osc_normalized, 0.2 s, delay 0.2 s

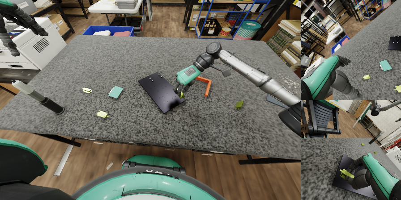R 486 -111 77, -3 5 -100, -49 87 6, 10, tips 17 36 124, 23 61 126, 7 61 125, -10 43 55, -22 42 51. L 427 417 346, 0 0 -100, -100 0 0, 96, tips 15 12 123, 21 -106 124, 4 -106 125, -13 -107 122, -28 -104 102. Base. Camera 137 8 508, 55 7 -83, 10 -99 -1

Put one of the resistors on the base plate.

[0.021, 0.057, -0.033, 0.004, -0.008, 0.066, 1.00, 0.000, 0.000, 0.000, 0.000, 0.000, 0.000, 0.000, 0.000, 0.000, 0.000, 0.000, 0.000, 0.000, 0.000, 0.000, 0.000, 0.000, 0.000, 0.000, 0.000, 0.000, -1.00, 0.000, 0.000, 0.000, 0.000, 0.000, 0.000, 0.000, 0.000, 0.000, 0.000, 0.000, 0.000, 0.000, 0.000, 0.000, 0.000, 0.000, 0.000]
